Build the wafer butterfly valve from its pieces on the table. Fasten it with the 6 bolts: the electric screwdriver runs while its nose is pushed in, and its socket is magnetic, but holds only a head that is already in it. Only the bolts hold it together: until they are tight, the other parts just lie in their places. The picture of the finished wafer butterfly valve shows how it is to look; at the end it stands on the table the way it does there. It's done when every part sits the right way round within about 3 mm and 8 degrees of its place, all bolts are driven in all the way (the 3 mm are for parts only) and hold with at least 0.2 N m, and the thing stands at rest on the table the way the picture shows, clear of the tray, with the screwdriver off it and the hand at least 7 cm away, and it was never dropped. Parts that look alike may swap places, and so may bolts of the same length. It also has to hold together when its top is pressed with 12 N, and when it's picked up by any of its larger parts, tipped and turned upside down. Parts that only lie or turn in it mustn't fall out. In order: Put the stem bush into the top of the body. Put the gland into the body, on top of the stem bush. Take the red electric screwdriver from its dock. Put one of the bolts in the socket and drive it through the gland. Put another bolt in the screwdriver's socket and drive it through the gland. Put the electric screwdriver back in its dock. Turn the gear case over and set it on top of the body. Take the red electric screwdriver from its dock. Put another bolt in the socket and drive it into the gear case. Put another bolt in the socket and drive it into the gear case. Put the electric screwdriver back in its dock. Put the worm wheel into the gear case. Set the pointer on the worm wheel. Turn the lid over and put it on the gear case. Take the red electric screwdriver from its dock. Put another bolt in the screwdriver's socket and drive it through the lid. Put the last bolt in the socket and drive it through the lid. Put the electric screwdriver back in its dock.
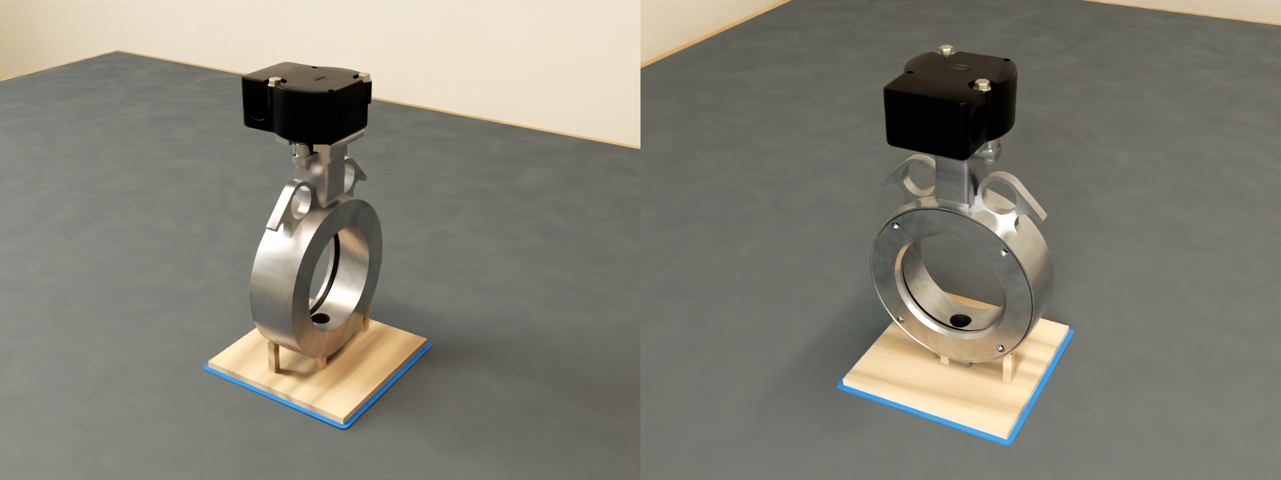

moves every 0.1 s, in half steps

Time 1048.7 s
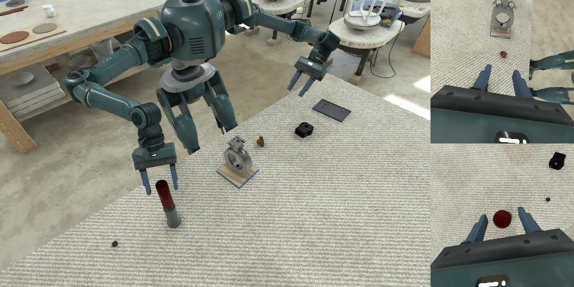C547 R455659356513586451402502478066e390616427 L570662464448574458437500578050e594642559

R512458521508506494500 L537578484536500453508
R526468534516512486500 L537576486536500453500
R540478550525520478500 L537576486537502455508
R546486565534526474500 L535572485535500456500
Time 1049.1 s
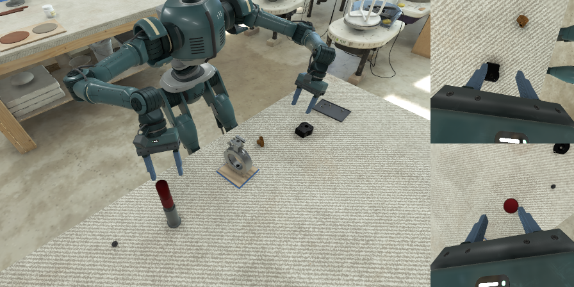C547 R461652364518590460402514488066e391615426 L579680460478596483438500578065e593638544

R550488572540526471500e509490496 L528558485529500461500
R553490575543526470500 L521540488520500471500
R555488574544526472500 L515522494512500484500
R555488574547524473500 L505510498
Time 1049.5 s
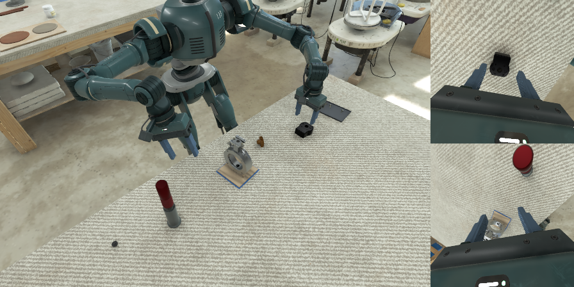C547 R473649381533593484408535517066e393613425 L584689458500600500438500578065e589637533

R552486573547520473500 L500502500501500497505
R551482569548518474500
R550482568548518474500
R551482569550516475500
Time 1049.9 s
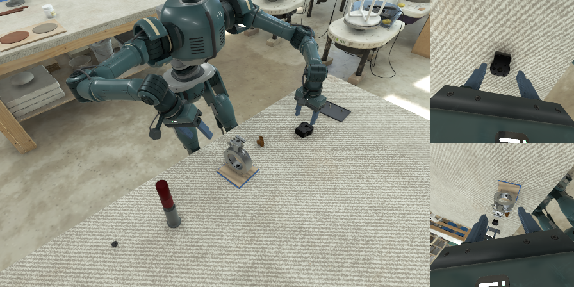C547 R485644397550586511420541544066e394615424 L584690458501600500438500578065e589637533

R550482572552512475500 L500500500498500501505
R551480571552510475500e498506501 L500500500498500501505
R553478570553510476500
R552478569553508476500
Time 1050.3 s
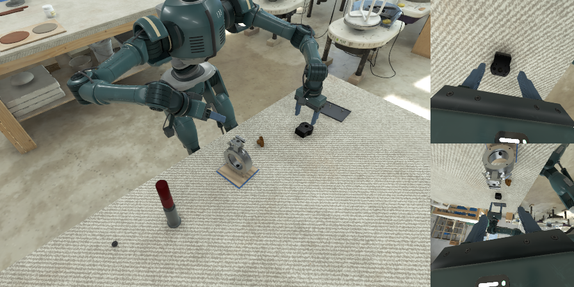C547 R496639413566565536432532566066e394617424 L584689458501600500438501578070e589637533

R550478568553506476500
R547476567553504476500
R544476566550502475500 L500498500500500500503
R542476560549500476500
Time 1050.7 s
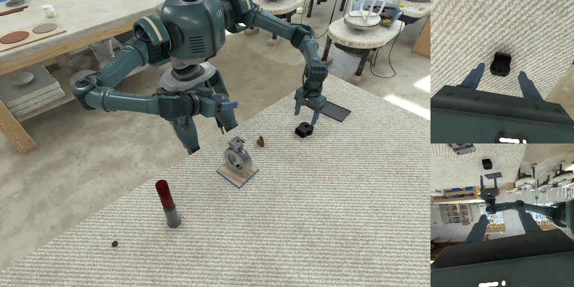C547 R507634428577534554439514578066e396622424 L584690458501600500438501578073e589637533

R534480548542500481500 L500500500500500500494
R524486533531500486500e509516496
R513492520517500490500
R506496508
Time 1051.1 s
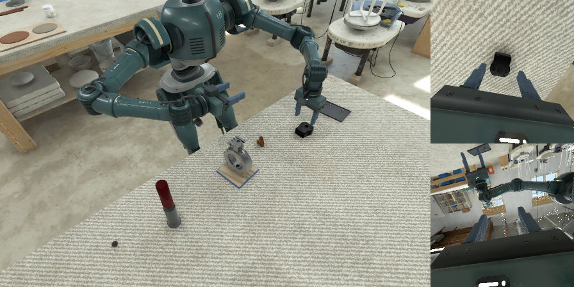C547 R513630435580511560440502580066e398626423 L584690458501600500438501578067e589638533

R502498504502500499500
hold
hold
hold
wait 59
